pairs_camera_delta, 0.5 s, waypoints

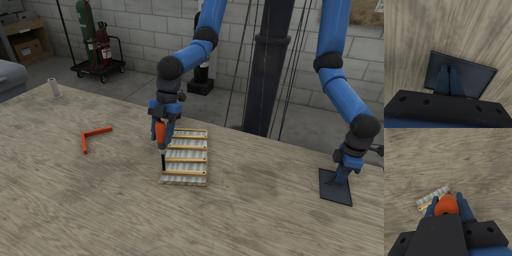R -99 33 802, -16 95 27, -93 -24 29, 39. L 522 178 874, 0 82 58, -26 56 -79, 6. Base. Camera 665, 1 -82 -58

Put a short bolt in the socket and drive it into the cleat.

R: position x=-1 y=+4 z=+3 rotation rx=+0.0 ry=-0.2 rz=+0.4 grip=-37 | L: position x=+0 y=+2 z=+0 rotation rx=+0.2 ry=+0.1 rz=-0.1 grip=+4 | base forward=+0 left=+0 turn_left=+0.0
